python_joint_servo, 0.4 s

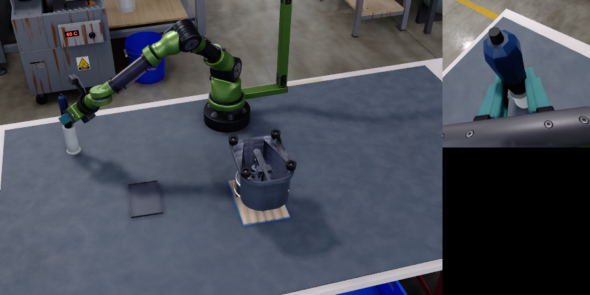R joints 41 41 -40 94 -49 41 -95, 43 -550 142, -54 -55 -63, -71 71 0, 28. Camera 1641 -423 1209, -76 19 -62, 25 97 -2
arm.servo_j([0.724, 0.719, -0.691, 1.642, -0.848, 0.707, -1.658])
arm.gripper.move(0.028)

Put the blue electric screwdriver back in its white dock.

arm.servo_j([0.724, 0.721, -0.691, 1.643, -0.848, 0.705, -1.655])
arm.gripper.move(0.049)
